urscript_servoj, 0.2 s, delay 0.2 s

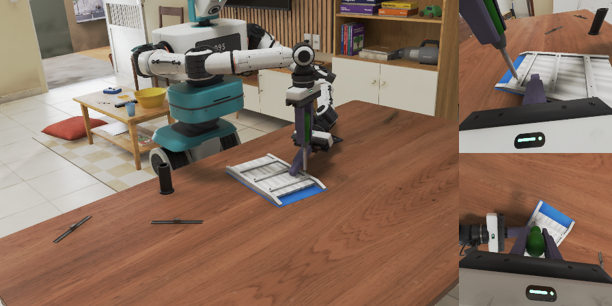R joints 95 4 -91 52 -86 93 -144, 575 -31 155, 0 0 -100, 21 -98 0, 35. L joints 51 32 -72 82 111 -35 118, 529 -38 29, 19 -87 -46, -98 -21 0, 0. Torso joints 304. Base. Camera 1553 -1097 722, -73 57 -39, 64 77 -7
servoj([1.6638, 0.0657, -1.5876, 0.9050, -1.4926, 1.6171, -2.5126]) # right
rq_move(186) # right
servoj([0.8981, 0.5613, -1.2583, 1.4336, 1.9444, -0.6025, 2.0526]) # left
rq_move(255) # left
set_torso([0.304])
set_base([0.000, 0.000, 0.0000])

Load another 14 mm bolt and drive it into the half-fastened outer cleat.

servoj([1.6466, 0.0713, -1.5941, 0.9163, -1.5010, 1.5988, -2.5078]) # right
rq_move(255) # right
servoj([0.8990, 0.5611, -1.2643, 1.4305, 1.9393, -0.6048, 2.0563]) # left
set_base([0.000, 0.000, -0.0002])
